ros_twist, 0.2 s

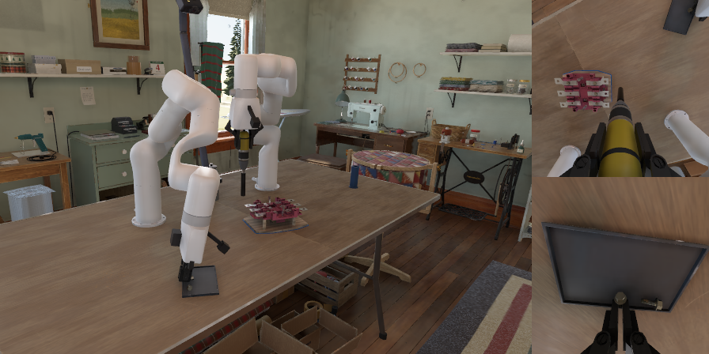R 515 -482 794, -9 -18 -98, 89 -46 0, 5. L 378 -140 1099, -4 2 -100, -38 -93 -1, 36. Camera 1310 -1024 1345, -66 70 -28, 72 69 3

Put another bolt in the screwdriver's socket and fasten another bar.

right_twist: {linear: {x: -0.015, y: -0.010, z: 0.058}, angular: {x: 0.09, y: 0.03, z: 0.07}}
right_gripper: {position: 0.000}
left_twist: {linear: {x: 0.000, y: 0.000, z: 0.000}, angular: {x: 0.00, y: 0.00, z: 0.00}}
left_gripper: {position: 0.020}
